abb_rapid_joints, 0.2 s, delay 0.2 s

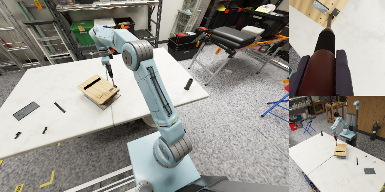R joints -11 42 16 59 -40 101 91, 639 194 274, -6 1 -100, 99 -13 -6, 34. Torso joints 452. Base. Camera 11 159 673, 59 -21 -78, -34 -94 0
MoveAbsJ [-10.6,41.9,15.7,58.7,-39.6,100.5,90.7], vmax, fine, tool0;
g_MoveTo 34.4;
Set_torso [451.9];
Set_base [0.0,0.0,0.0];

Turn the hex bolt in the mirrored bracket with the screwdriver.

MoveAbsJ [-11.6,41.4,13.5,59.5,-38.4,99.9,99.2], vmax, fine, tool0;
g_MoveTo 24.0;
